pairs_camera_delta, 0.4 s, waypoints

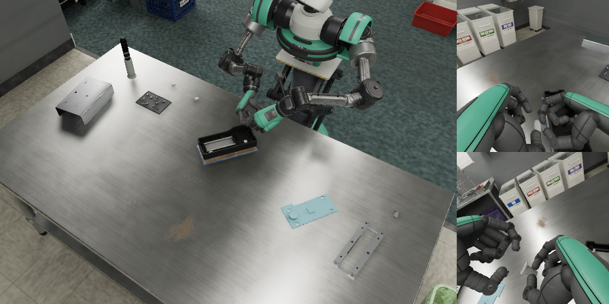R 104 -104 1534, 49 87 -6, -86 47 -19, 1, tips 18 36 106, 18 59 107, 6 44 66, -10 41 59, -21 40 53. L 106 -118 1497, -20 13 97, 86 -46 23, 18, tips 17 -24 107, 17 -70 108, 6 -44 74, -10 -40 66, -22 -39 60. Base. Camera 1349, -1 -63 -77

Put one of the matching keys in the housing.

R: position x=+0 y=+0 z=+0 grip=-1 thumb thumb_x=+0 thumb_y=+2 thumb_z=-1 index index_x=+1 index_y=-3 index_z=-1 middle middle_x=+0 middle_y=+0 middle_z=+1 ring ring_x=+0 ring_y=+0 ring_z=+0 little little_x=+1 little_y=+0 little_z=+1 | L: position x=-2 y=+11 z=+23 rotation rx=+8.8 ry=-3.0 rz=+4.8 thumb thumb_x=+0 thumb_y=+0 thumb_z=+0 index index_x=+0 index_y=+0 index_z=+0 middle middle_x=+0 middle_y=+0 middle_z=+0 ring ring_x=+0 ring_y=+0 ring_z=-1 little little_x=+1 little_y=-1 little_z=-1 | base forward=+0 left=+0 turn_left=+0.0
